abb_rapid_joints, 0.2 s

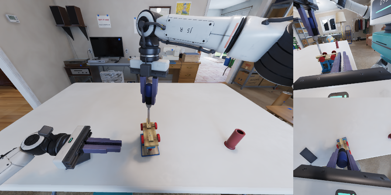R joints 118 5 -99 62 -62 97 77, 503 -9 260, -1 0 -100, -35 -94 0, 30. L joints 5 56 -14 117 133 -60 104, 358 103 161, 3 -99 -11, -100 -3 0, 9. Torso joints 267. Base. Camera 159 0 496, 84 0 -54, 0 -100 0
T_ROB_R: MoveAbsJ [117.6,4.8,-99.2,62.0,-62.3,97.3,77.4], vmax, fine, tool0;
T_ROB_R: g_MoveTo 30.2;
T_ROB_L: MoveAbsJ [5.1,55.8,-14.1,117.2,133.4,-59.8,104.0], vmax, fine, tool0;
T_ROB_L: g_MoveTo 8.9;
Set_torso [266.6];
Set_base [0.0,0.0,0.0];

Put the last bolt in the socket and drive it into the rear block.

T_ROB_R: MoveAbsJ [117.3,5.1,-99.3,62.6,-62.5,96.8,77.6], vmax, fine, tool0;
T_ROB_R: g_MoveTo 0.0;
T_ROB_L: g_MoveTo 9.4;
Set_base [-0.1,0.0,0.0];
